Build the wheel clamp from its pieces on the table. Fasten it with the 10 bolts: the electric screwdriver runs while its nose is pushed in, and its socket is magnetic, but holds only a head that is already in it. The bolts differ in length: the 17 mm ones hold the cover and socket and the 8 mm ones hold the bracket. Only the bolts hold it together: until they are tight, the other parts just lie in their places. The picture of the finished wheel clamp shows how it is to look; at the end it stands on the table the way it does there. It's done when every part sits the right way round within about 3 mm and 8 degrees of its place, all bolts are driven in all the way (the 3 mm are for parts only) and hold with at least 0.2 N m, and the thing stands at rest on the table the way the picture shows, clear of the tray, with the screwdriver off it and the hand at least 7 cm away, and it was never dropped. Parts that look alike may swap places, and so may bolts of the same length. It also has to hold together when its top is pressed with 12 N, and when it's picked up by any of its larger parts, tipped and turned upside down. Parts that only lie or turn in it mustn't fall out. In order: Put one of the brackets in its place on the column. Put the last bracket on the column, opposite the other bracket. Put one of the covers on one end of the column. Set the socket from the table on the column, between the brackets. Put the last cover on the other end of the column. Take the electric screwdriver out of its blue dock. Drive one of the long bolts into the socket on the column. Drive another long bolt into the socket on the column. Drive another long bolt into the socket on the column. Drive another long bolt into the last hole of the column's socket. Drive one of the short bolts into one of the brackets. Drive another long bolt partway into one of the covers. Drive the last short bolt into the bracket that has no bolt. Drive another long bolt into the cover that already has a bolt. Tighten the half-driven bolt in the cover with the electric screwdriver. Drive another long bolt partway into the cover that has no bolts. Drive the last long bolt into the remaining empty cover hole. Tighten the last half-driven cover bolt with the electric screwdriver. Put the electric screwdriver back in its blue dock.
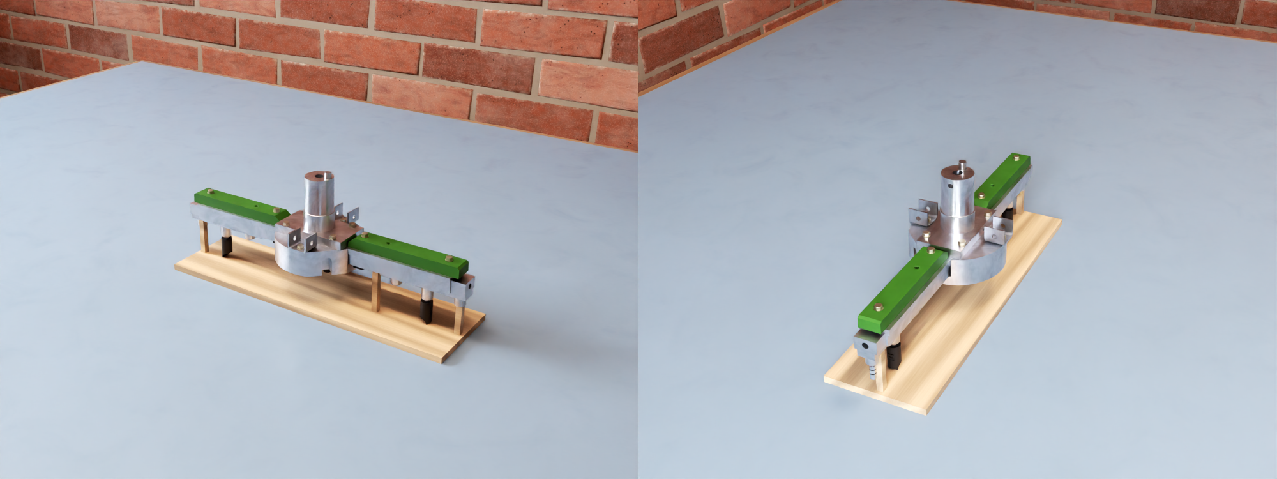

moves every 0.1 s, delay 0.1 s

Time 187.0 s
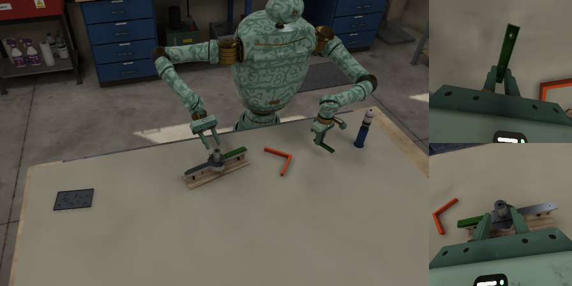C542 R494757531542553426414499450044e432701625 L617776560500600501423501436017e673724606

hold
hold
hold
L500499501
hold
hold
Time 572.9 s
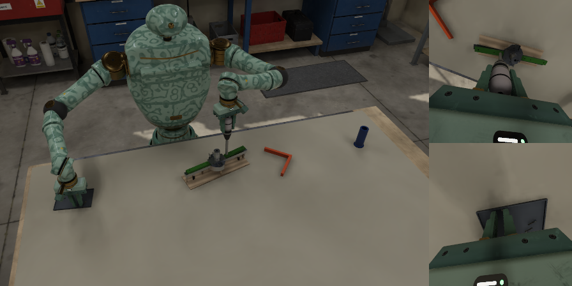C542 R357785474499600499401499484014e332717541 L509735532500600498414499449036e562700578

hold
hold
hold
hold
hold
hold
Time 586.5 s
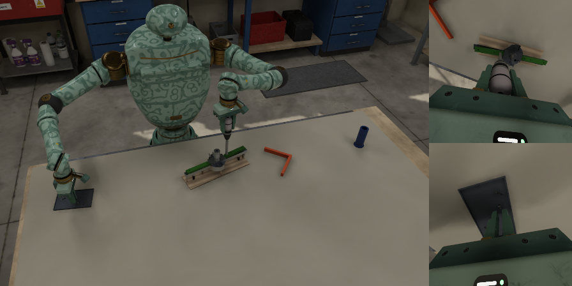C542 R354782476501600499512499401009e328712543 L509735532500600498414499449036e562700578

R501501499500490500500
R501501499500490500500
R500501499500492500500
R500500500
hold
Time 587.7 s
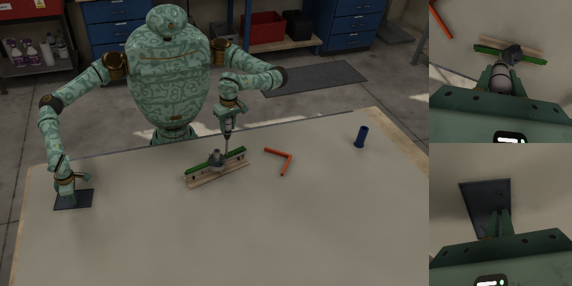C542 R354783475501600499528499404009e329712542 L509735532500600498414499449036e562700578

R500504500
R500504501
hold
R500502500
hold
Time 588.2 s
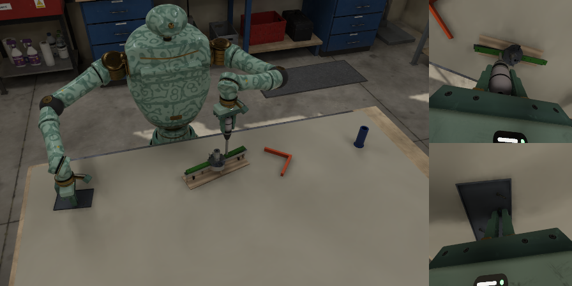C542 R354785475501600499527499404009e330713542 L509735532500600498414499449036e562700578

R500501500
R500501501
R500501501
R500499500
hold
hold
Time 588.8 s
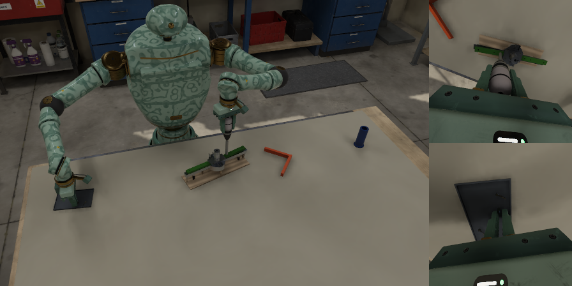C542 R354786475501600499528499404009e330713542 L509735532500600498414499449036e562700578

R500500501
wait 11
R500499501
R500498501
hold
R499499500
R499500500
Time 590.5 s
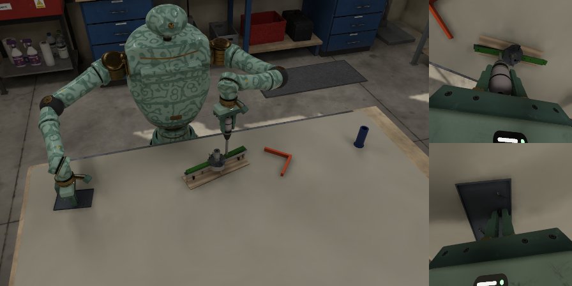C542 R354786475501600499528499404009e330713542 L509735532500600498414499449036e562700578

R500501500
hold
hold
R500500500500500500497
hold
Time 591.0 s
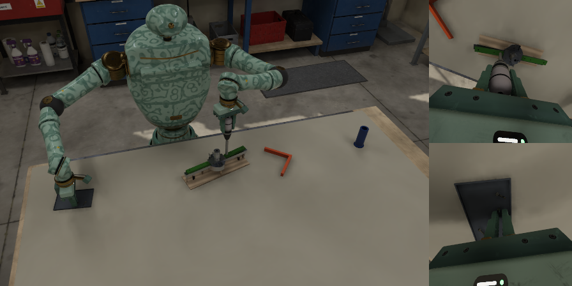C542 R354786475501600499527499404007e330713542 L509735532500600498414499449036e562700578

R500500501500500500497
hold
hold
R500500500500500500508
hold
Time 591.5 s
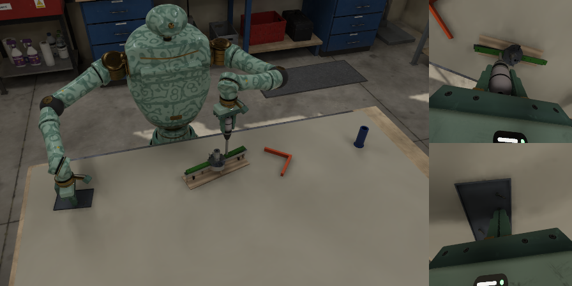C542 R354786475501600499528499404002e330713542 L509735532500600498414499449036e562700578

hold
hold
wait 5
R500499500500500500490
R500494500
R500486500
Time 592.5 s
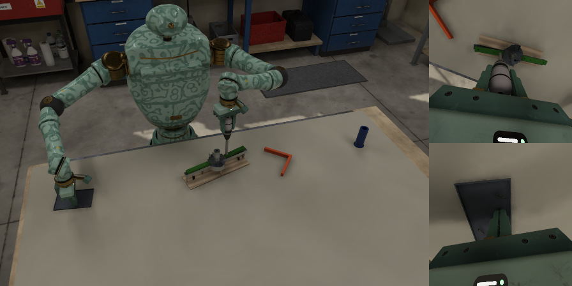C542 R354786475501600499528499404002e330713542 L509735532500600498414499449036e562700578

R500481501
R499481501
R499487501
hold
R500498501
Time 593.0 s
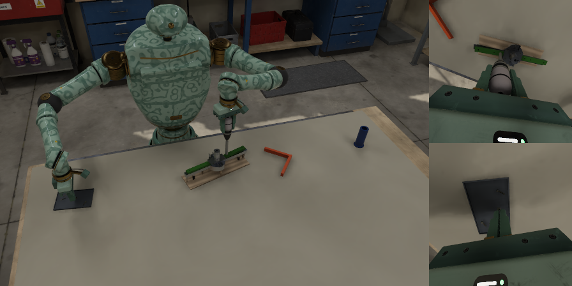C542 R354778475501600499528499404002e328710542 L509735532500600498414499449036e562700578

hold
hold
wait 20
R507499503500501499500 L500497501500497500500
R516499507500501497500 L500495500500494500500
R530497514500502494500 L500486501500494500500
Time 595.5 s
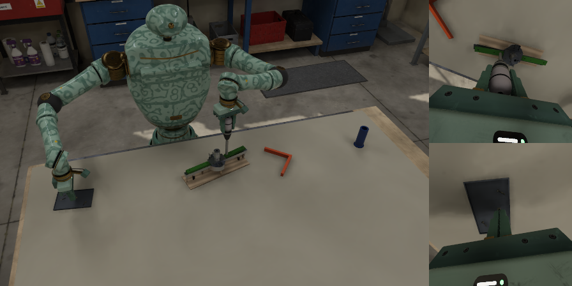C542 R355778476502600499527499404002e328710542 L509735532500600498415500447036e562699578

R541494521500503491500 L500475502
R549492525500503489500 L499471501499502502500
R554493524501503489500 L496472500499507506500
R557493523501503488500 L490469498499515512500
R558492525501503488500 L483464496497524519500
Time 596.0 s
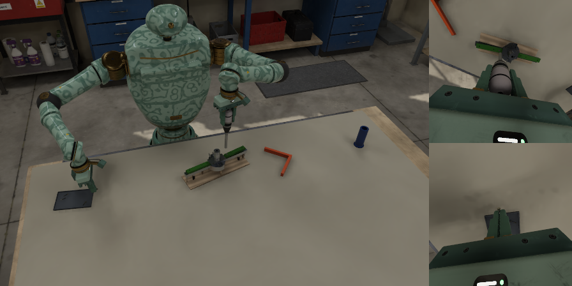C542 R377776485516599499522495403002e327711545 L508724532497600498415496447036e562692578

R556493526501504488500 L476480495495528523500
R555494524501504488500 L472507494493528523500e491551493
R553495522501503488500 L477524495493523519500
R554495523502503488500 L484524498494516514500
R554493524502503488500 L492515501496509508500
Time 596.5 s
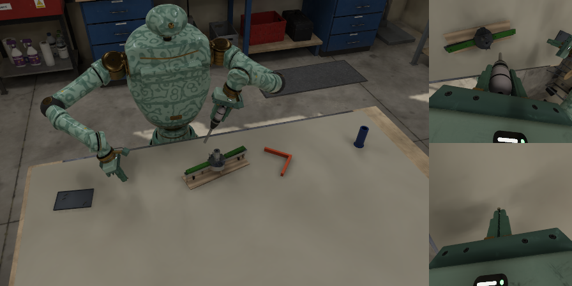C542 R406773497536593499515493401002e329716543 L497720529460592499409460490036e559708576

R553491524501503488500
R551491522501503489500 L499500501
R550491522501503489500
R551491522502503489500
R553492523502502489500
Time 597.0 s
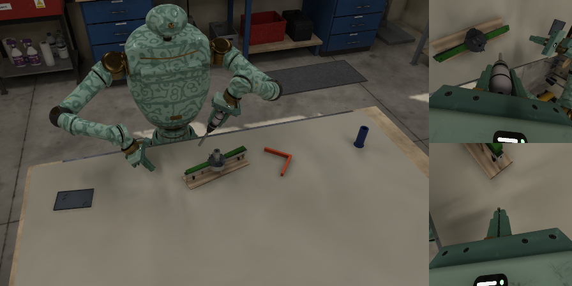C542 R433769509554584499508493401002e338725539 L495724529454589500411454499036e558715577

R553493524502502489500
R552494526502503488500
R551493524502503489500
R550493521502502489500
R541494517501502491500
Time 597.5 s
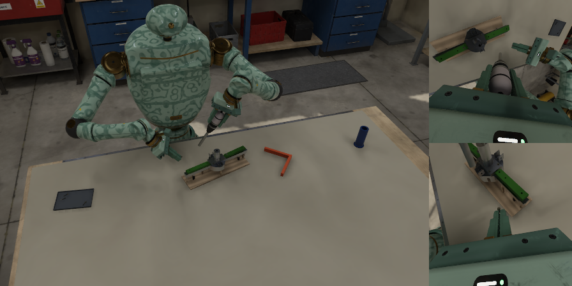C542 R461765522569572499502497400002e353737536 L495724529454589500411454499036e558715577

R527496513501501494500
R514497508500501497500
R505499503
R501500501500500499500
hold
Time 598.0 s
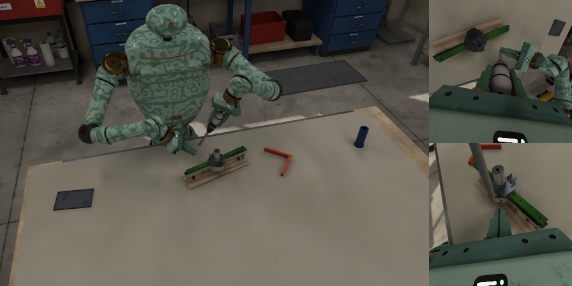C542 R474764527576565499500498400002e363743537 L495724529454589500411454499036e558715577

hold
R499499501
hold
hold
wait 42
L498502500
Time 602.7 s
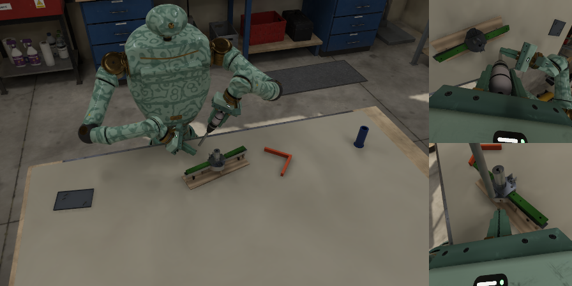C542 R474764527576565499500499400002e362743537 L495724529454589500411454499036e558715577

L497507499
L495511499
L494512499
L495509499
L497505500
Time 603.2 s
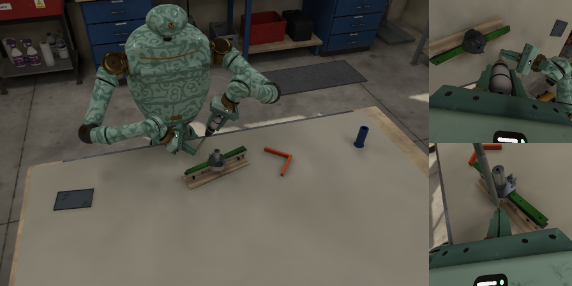C542 R474764527576565499500499400002e362743537 L492729529454589500411454499036e556719577

L499502500
L499501500
L498500500502497501500
L498499500503494501500
L499498501504492500500
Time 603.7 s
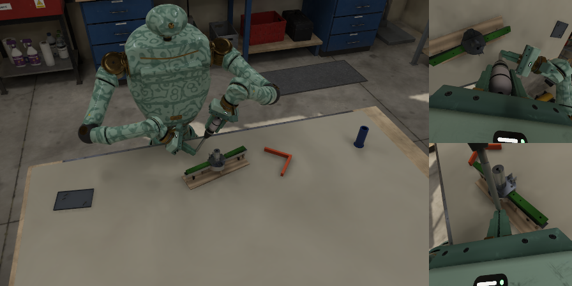C542 R474764527576565499500499400002e362743537 L492731528454589500411454495036e556720577

L500498502504491500500
L501500502504492501500
L502500501504492501500
L501500500505492500500
L501500498505492499500
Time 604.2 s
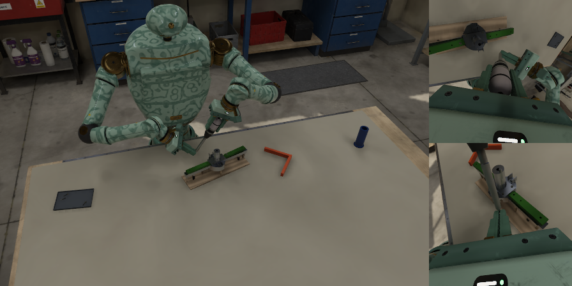C542 R474764527576565499500499400002e362743537 L492731528453588500414454480036e557719578

L499499498504492499500
L499498499504491499500
L499498500508483500500
L500499501512474500500
L501499501515469500500
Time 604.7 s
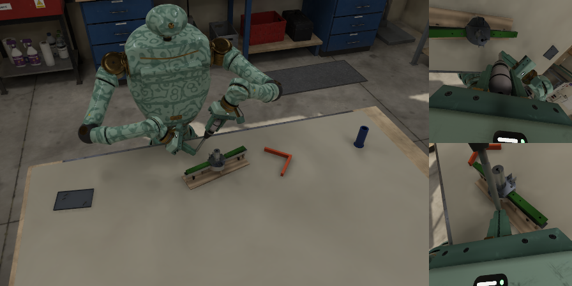C542 R474764527576565499500498400002e362743537 L492731528453589501419458459036e558716578

L501499501516469500500e505492503
L501499500516468500500
L500499500516468499500
L500499500516468499500
L500498500515470500500
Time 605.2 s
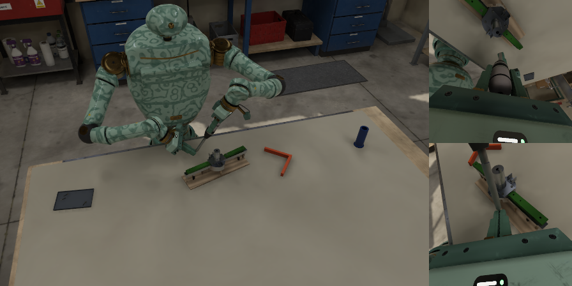C542 R474764527576565499500499400002e362743537 L492731528453588501462481409036e561711579

L500498500507484500500
L500499501497503499500
L499499501495509500500
hold
hold
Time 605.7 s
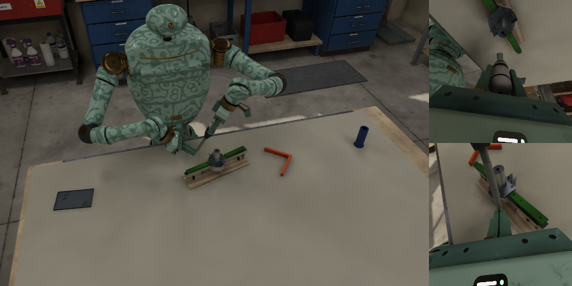C542 R474764527576565499500499400002e362743537 L492731528453588500474487404036e562708580

hold
hold
L500499501
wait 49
L499499502
L499500503
L500500504498503500500
L500500503496506500500
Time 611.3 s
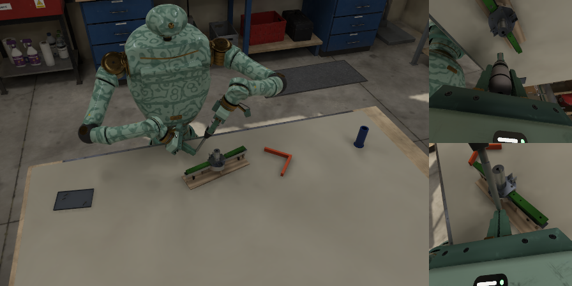C542 R474764527576565499500499400002e362743537 L492731529453588500474486405036e562708580

R500498500 L500500501496508500500
L501500499496509500500
L500500498496509500500
L499500498495508500500
L497499500495508500500
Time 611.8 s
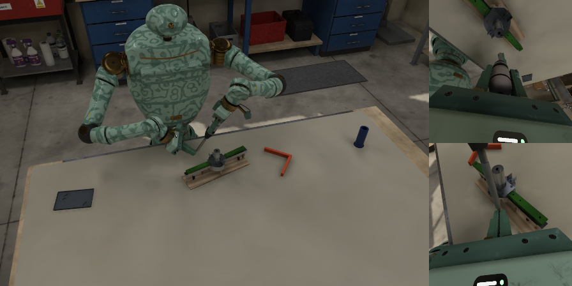C542 R474764527576565499500499400002e362743537 L493731528453588500460479411036e562710580

L497498501495508500500
L497499502495508500500
L498500503495509500500
L499500502492516500500
L500501501487525500500
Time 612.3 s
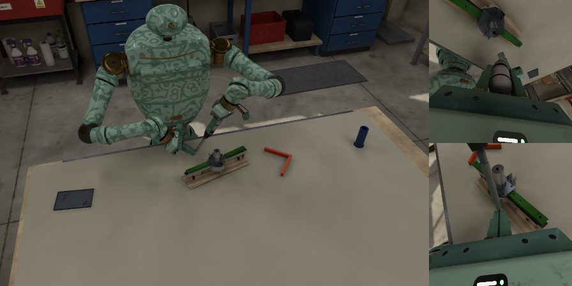C542 R474764527576565499500499400002e362743537 L492731529453589499446471421036e561711579

L500501500484530500500
L500501501483532500500e492515497
L499500501483531499500
L499500501483531499500
L499499501483532499500
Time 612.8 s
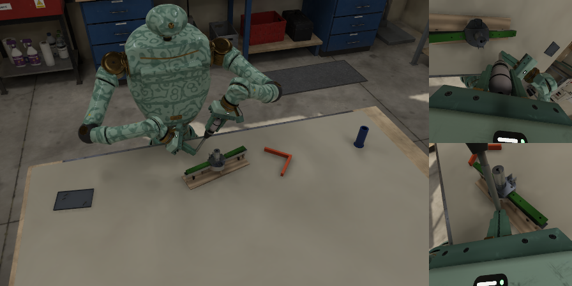C542 R474763527576565499500498400002e362743537 L492731529453588499415455472036e558718578

L500499501484530500500
L500499501492515500500
L500499501502498500500
L500499501505492500500
L500499501503495500500
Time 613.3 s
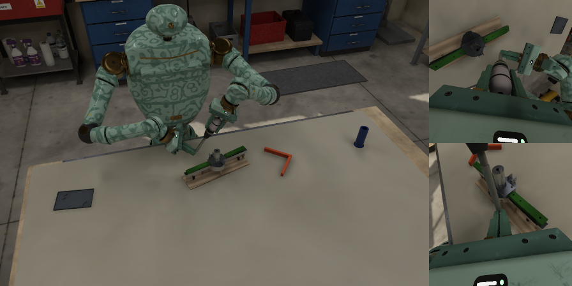C542 R474763527576565499500498400002e362743537 L492731529453588499412453504036e556721578

hold
hold
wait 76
R500500501500500500514
R500500501500500500508
hold
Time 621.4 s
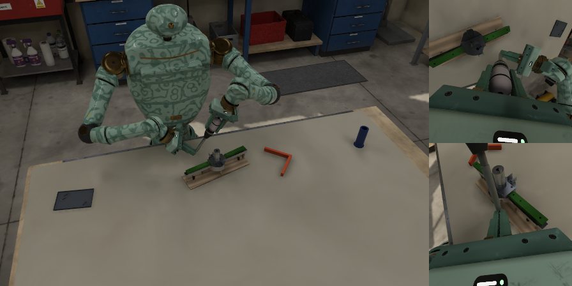C542 R474763527576565499500499400002e362743537 L492731529453588499412453499036e556721578

R496497501 L501496501
R491494500499500501500 L502493502501499499500
R481494496497498503500 L503492503502495495500
R470497490494495505500 L503493503504490490500
R459501484492491508500 L501495504506484484500
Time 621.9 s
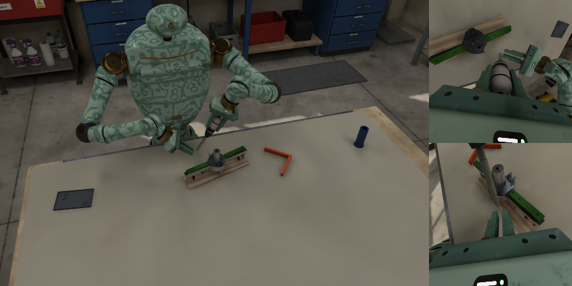C542 R470762527575566499501497400009e359741536 L493730529456590499410456495036e557718577

R452505480490489510500 L498496506508478479500
R449507476489487511500 L496498507507476477500
R448508473489487512500 L497500507505477478500e487460483
R447509472490486513500 L498505505503482483500
R447510473491486512500 L499510503502489491500
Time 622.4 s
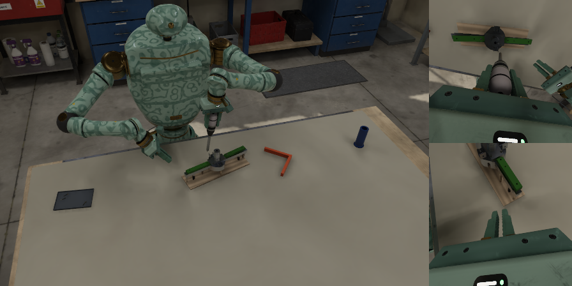C542 R446764515562578499522481404009e343727537 L492729532492600500410493458036e554697570

R447509474491485512500 L500511501501495496500
R448509476491485512500 L500509501500498499500
R449508476492485513500
R449508475493485513500
R449507476493484512500 L500499500
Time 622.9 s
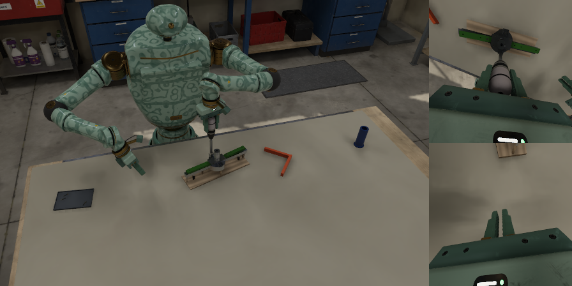C542 R418769502544590499551474418009e333716540 L492734532500600501414501448036e552696568

R448507476494484512500
R448507475495484513500
R448507473495483513500
R448507473496483512500
R447508474497484512500 L500498501500500499500
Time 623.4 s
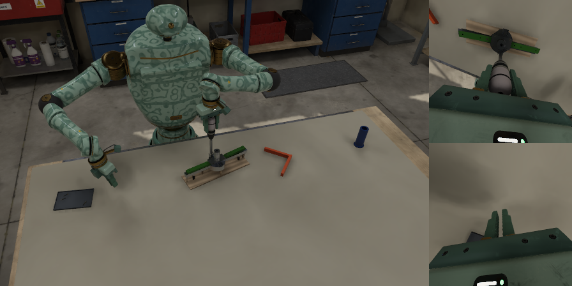C542 R391773489524597500578481440009e329710541 L492734532500600501414501448036e552696568

R450509476497484512500
R455509479498484512500
R466511484499488510500
R478513489499492507500
R489513494
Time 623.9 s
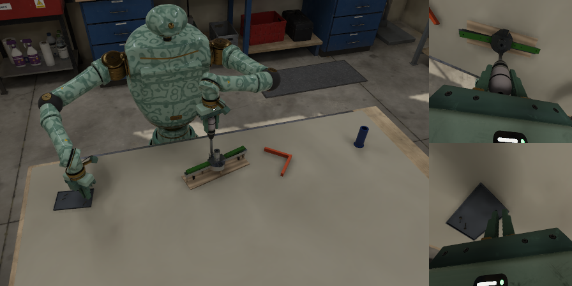C542 R369778478506600501593495463009e331708539 L492734532501600501414502448036e552696568

R495509498
R498505500
hold
hold
hold
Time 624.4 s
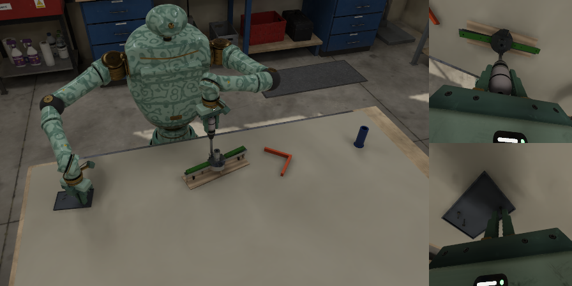C542 R364783476501600500594499467009e332710539 L492734532501600501414502448036e552696568

hold
hold
hold
hold
hold
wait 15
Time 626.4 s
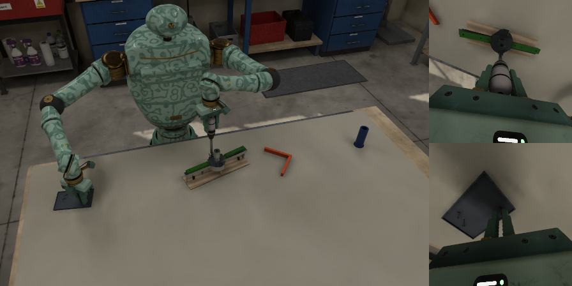C542 R364783476501600500594499467009e332710539 L492734532501600501414502448036e552696568

hold
hold
hold
hold
hold
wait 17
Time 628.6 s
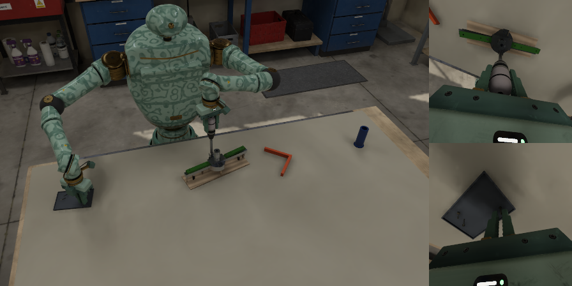C542 R364783476501600500594499467009e332710539 L492734532501600501414502448036e552696568

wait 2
L499499501
L499500501
hold
L500501500
L500501500
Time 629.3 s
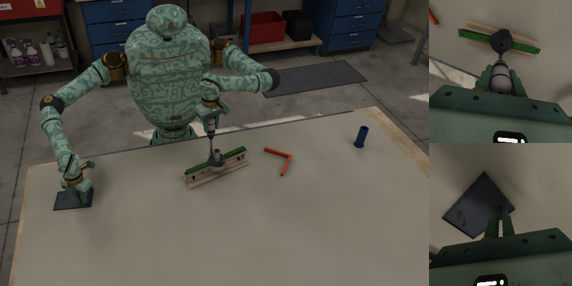C542 R364783476501600500594499467009e332710539 L492735532501600501414502448036e552696568

L500501501
L500501501
hold
L500500500
L499500501
